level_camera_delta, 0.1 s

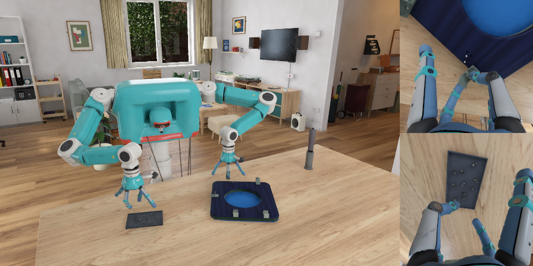R -270 606 947, -1 100 0, -46 0 -89, 37, tips 0 -25 123, 96 0 109, 0 26 123, -94 0 111. L 133 643 1256, 0 100 0, -7 0 -100, 18, tips 0 17 123, 80 0 120, 0 -14 124, -75 0 122. Base. Camera 703, -1 32 95, 100 2 0

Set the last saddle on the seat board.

R500499500500500500501t500500500i500500500m500500500r497500497 L500502500500500500485t500493496i504500497m500510495r499500500
